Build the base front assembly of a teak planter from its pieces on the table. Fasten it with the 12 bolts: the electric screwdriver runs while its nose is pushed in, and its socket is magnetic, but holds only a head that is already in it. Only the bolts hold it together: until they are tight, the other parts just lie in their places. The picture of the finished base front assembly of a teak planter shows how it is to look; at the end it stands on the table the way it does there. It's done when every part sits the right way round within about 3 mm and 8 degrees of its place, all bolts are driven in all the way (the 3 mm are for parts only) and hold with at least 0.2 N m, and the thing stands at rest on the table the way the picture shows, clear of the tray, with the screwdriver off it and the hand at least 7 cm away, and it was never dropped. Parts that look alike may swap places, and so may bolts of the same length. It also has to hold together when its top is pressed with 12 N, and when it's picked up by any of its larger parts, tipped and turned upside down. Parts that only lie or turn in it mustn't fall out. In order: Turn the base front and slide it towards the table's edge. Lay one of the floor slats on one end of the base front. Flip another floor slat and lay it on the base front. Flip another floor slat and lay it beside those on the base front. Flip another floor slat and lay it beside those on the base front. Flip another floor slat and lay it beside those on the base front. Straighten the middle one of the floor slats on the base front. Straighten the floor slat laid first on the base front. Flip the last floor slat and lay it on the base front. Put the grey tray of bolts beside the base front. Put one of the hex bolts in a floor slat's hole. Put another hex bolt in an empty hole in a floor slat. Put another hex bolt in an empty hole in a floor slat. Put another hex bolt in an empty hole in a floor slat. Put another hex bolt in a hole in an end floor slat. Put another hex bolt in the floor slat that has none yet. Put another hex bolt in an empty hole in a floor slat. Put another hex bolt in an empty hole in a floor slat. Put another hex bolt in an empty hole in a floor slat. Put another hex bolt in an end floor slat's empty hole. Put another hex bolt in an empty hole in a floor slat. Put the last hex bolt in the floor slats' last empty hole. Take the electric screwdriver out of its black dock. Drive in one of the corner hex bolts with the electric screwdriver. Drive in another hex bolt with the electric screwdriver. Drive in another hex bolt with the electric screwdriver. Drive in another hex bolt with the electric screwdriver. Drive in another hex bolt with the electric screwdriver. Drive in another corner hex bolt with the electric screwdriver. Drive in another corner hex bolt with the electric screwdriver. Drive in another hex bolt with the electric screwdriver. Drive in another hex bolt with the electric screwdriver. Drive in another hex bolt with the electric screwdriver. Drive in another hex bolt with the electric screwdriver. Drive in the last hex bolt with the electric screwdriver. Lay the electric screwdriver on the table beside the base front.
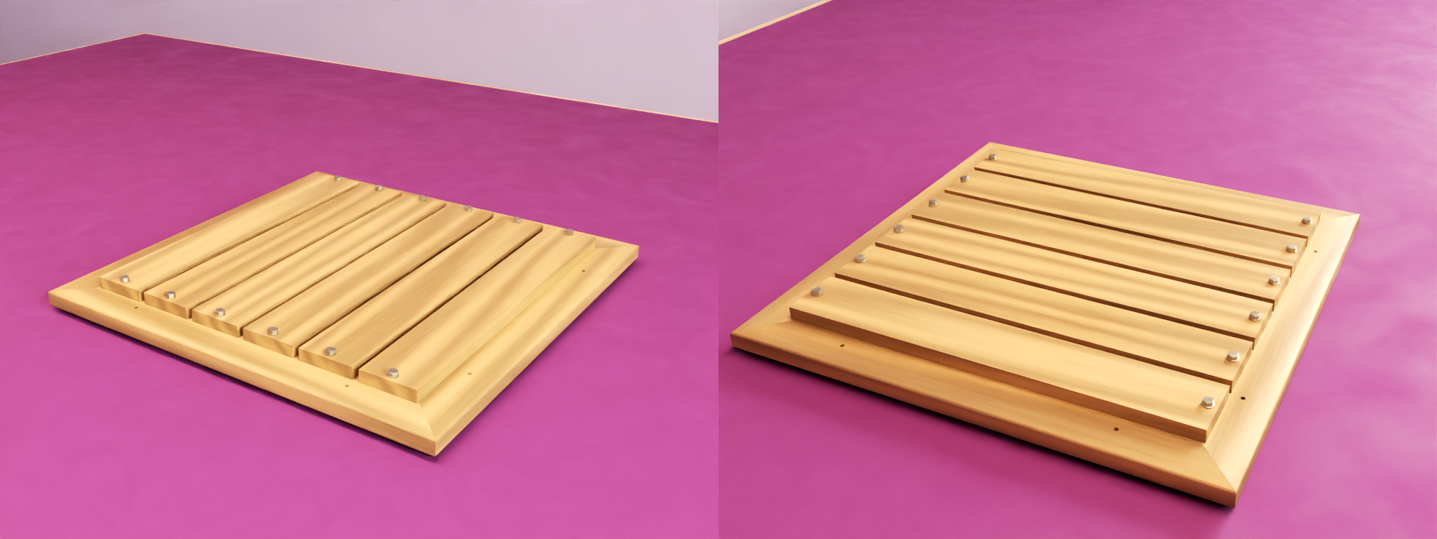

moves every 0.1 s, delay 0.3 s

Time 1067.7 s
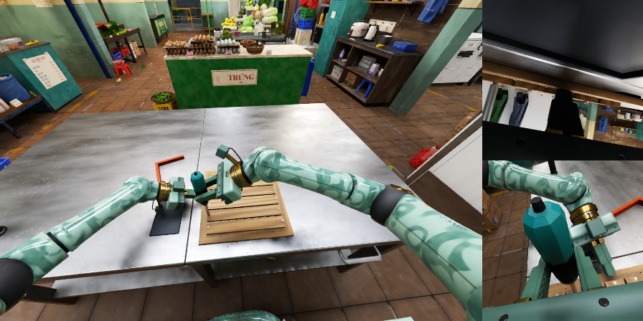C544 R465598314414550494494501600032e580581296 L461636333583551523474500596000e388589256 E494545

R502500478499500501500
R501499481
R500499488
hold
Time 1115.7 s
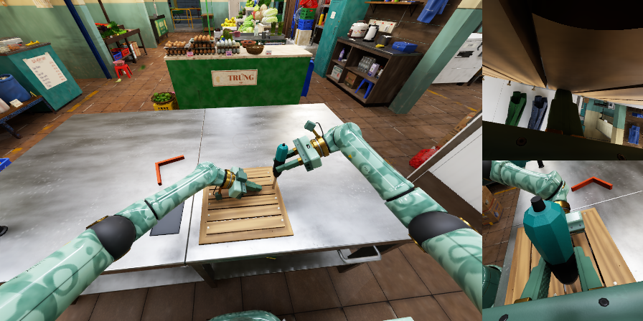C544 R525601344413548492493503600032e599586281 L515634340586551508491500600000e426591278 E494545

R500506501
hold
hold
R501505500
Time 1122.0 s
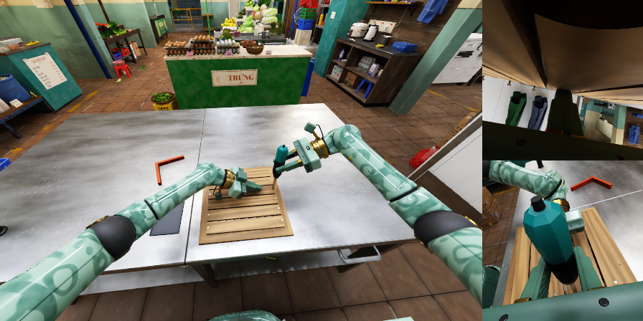C544 R525602344412547493493503600032e601585281 L515634340586551508491500600000e426591279 E494545

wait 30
R500503501
R500500501
R500494501
R500489500
R501485498
R501486495
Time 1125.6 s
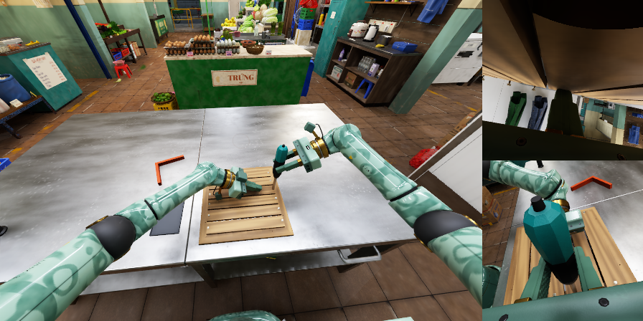C544 R525601344412548493493503600032e601584281 L515634340586551507491500600000e426591278 E494545

R501492488
R500497479
R501499476
R501499479501500501500
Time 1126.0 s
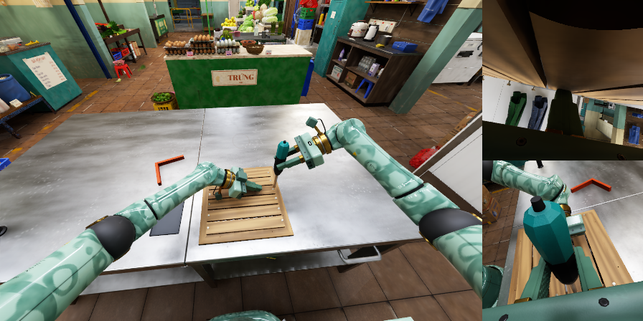C544 R525596342413549494494501600032e603583280 L515634340586551507491500600000e426591278 E494545

R500498486
R500499494500500500500
R500499499
R500499500
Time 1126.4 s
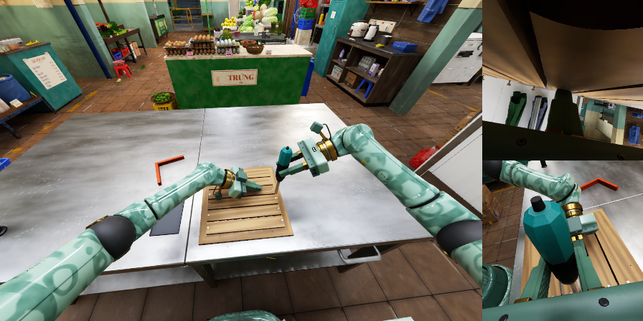C544 R525596333413549495494501600032e608583273 L515634340586551507491500600000e426591278 E494545

hold
hold
hold
hold
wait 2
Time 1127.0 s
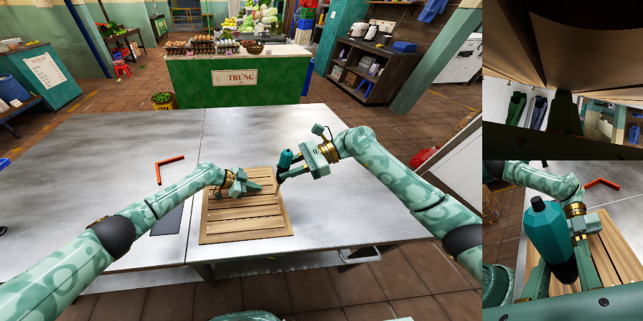C544 R525596332413549494494501600032e609583273 L515634340586551507491500600000e426591278 E494545

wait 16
R500501499
R501503498
R501504497
R501504497
R500505498
R500505500
R500505500
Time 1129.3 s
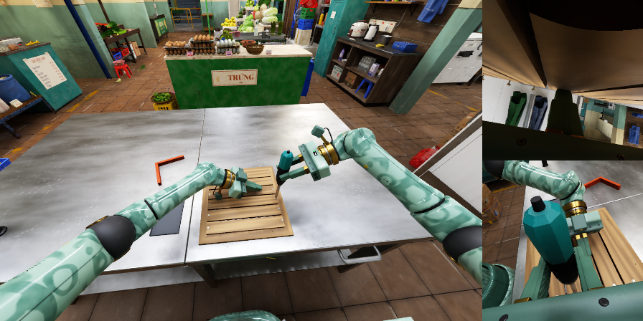C544 R525598332413549494494501600032e609584272 L515634340586551507491500600000e426591278 E494545

R500505499
R500504499
R500503500
R500504500
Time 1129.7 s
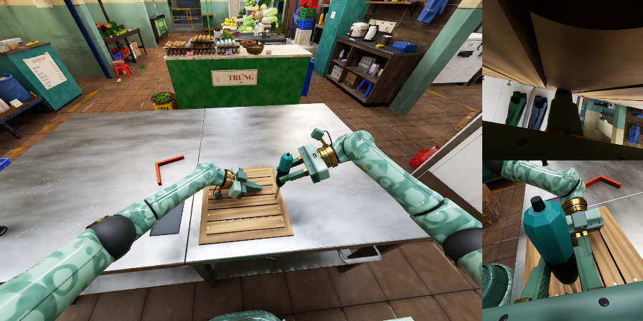C544 R525599332413548495494500600032e609585272 L515634340586551507491500600000e426591278 E494545

hold
R501504499
hold
R501504499
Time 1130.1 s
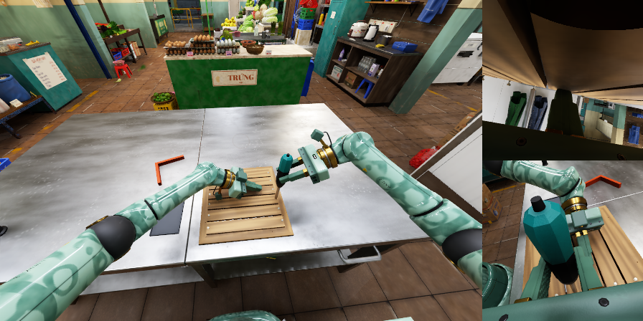C544 R526600332413549495494500600032e609585272 L515634340586551507491500600000e426591278 E494545

hold
R500505499
hold
hold
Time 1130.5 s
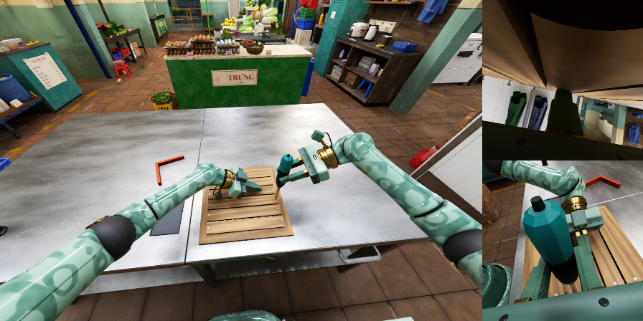C544 R526600332412548495494500600032e609585271 L515634340586551507491500600000e426591278 E494545

R501504499
R501505499
hold
hold
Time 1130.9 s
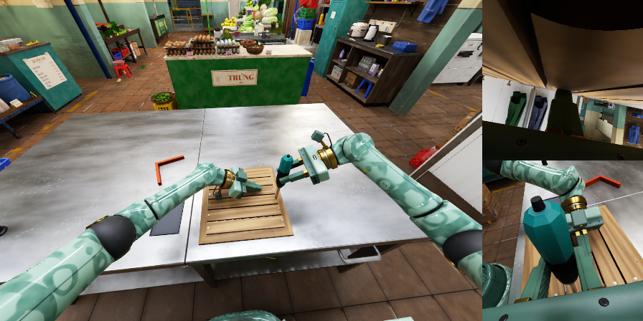C544 R526600332413548495494500600032e609585271 L515634340586551507491500600000e426591278 E494545

R500505499
hold
hold
hold
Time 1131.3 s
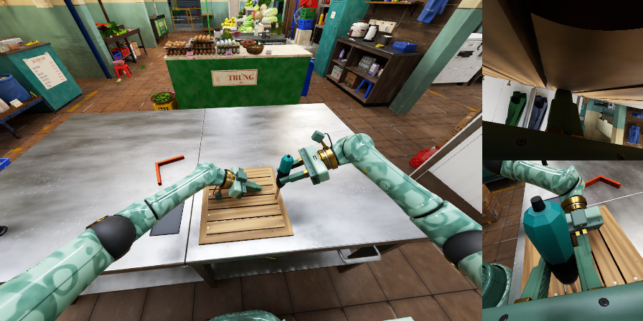C544 R526600332412548495494500600032e609585271 L515634340586551507491500600000e426591278 E494545

R500505499
hold
hold
R500505499
